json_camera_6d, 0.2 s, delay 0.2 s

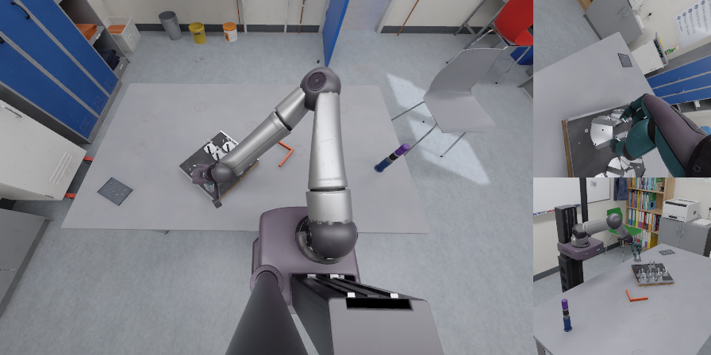R -249 13 761, -1 9 100, -100 -2 -1, 23, tips 16 20 124, 15 71 125, 6 45 63, -10 43 56, -22 42 51. Base. Camera 849, 0 -41 -91
{"arm": {"position": [-0.249, 0.013, 0.761], "rotation": [-0.020, 0.996, -0.090, -1.000, -0.021, -0.010], "gripper": 0.023, "thumb": [0.016, 0.020, 0.124], "index": [0.015, 0.071, 0.125], "middle": [0.006, 0.045, 0.063], "ring": [-0.010, 0.043, 0.056], "little": [-0.022, 0.042, 0.051]}, "base": [0.000, 0.000, 0.000]}

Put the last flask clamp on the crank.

{"arm": {"position": [-0.249, 0.032, 0.805], "rotation": [0.065, 0.994, -0.091, -0.997, 0.061, -0.054], "gripper": 0.008, "thumb": [0.016, 0.031, 0.122], "index": [0.017, 0.060, 0.123], "middle": [0.006, 0.045, 0.062], "ring": [-0.010, 0.043, 0.056], "little": [-0.021, 0.042, 0.051]}, "base": [0.000, 0.000, 0.000]}
